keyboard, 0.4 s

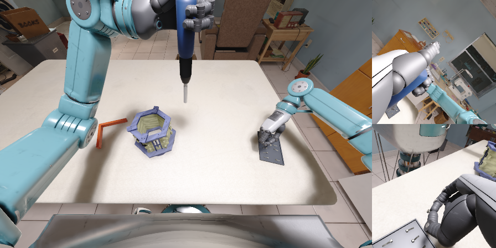R 327 453 216, 12 89 -45, -96 -2 -29, 0, tips 18 40 105, 20 53 107, 7 45 63. L 31 64 228, 62 -1 -78, -78 -5 -62, 0, tips 66 -94 79, 21 -45 80, 5 -42 78. Base. Head 0 55. Camera 526, 0 82 57, 100 0 0

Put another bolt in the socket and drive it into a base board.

R> a56 r44 w11 k16 e20 l1 L> d40 r1 s5
